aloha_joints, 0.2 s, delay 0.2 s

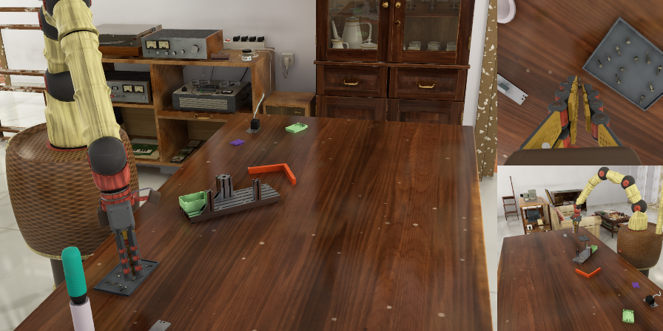R joints 51 29 30 81 6 35 92, 450 -488 70, 9 -2 -100, -53 84 -7, 6. Torso joints 198. Base. Camera 1051 -1521 809, -27 88 -39, 96 27 -4
[0.889, 0.510, 0.531, 1.411, 0.099, 0.609, 1.606, 0.05, 0.198, 0.000, 0.000, 0.000]

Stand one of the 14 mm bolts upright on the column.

[0.790, 0.479, 0.544, 1.415, 0.096, 0.572, 1.145, 0.05, 0.198, 0.000, 0.000, 0.000]
